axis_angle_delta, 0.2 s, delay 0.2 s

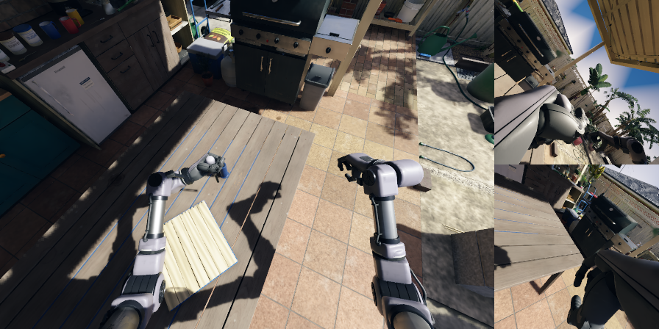R 547 -385 987, 0 0 -100, 98 18 0, 5, tips 15 32 108, 22 61 109, 5 44 74, -11 41 66, -27 37 59. L 534 72 1066, -27 -95 12, -96 27 -6, 0, tips 35 -63 103, 21 -37 69, 5 -36 68, -11 -33 63, -26 -33 57. Base. Head 0 60. Camera 226 0 1613, 50 0 -87, 0 -100 0

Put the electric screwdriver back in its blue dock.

right position: 0.0 0.0 0.0; gripper: 0.5; thumb: 0.0 0.0 0.0; index: 0.0 0.0 0.0; middle: 0.0 0.0 0.0; ring: 0.0 0.0 0.0; little: 0.0 0.0 -0.1
left position: 6.5 -0.3 -0.3; rotation: 0.02 -0.03 1.00 15.2; thumb: -0.1 -0.2 -0.1; index: -0.3 -0.8 -1.2; middle: 0.5 -0.7 -1.0; ring: 0.3 -1.2 -0.8; little: 0.2 -0.9 -0.8
base: 0.0 0.0 0.0
